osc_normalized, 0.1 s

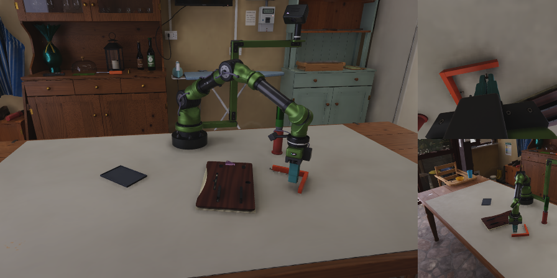R 463 315 36, 1 0 -100, 80 -60 1, 6. Camera 1257 -93 507, -92 14 -36, 15 99 0

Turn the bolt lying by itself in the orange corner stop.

[0.001, 0.006, -0.019, 0.000, 0.000, 0.000, 0.85]
